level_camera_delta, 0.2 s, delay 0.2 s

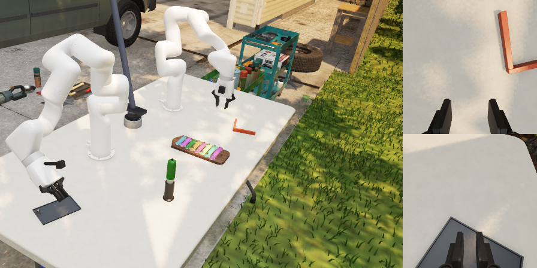R -419 940 1083, 69 63 -35, -34 -15 -93, 15. L 225 860 1884, 0 100 0, 91 0 -42, 45. Camera 1010, 6 49 87, 99 -12 0

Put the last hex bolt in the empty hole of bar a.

R429507475492529484500 L500500500500500500500
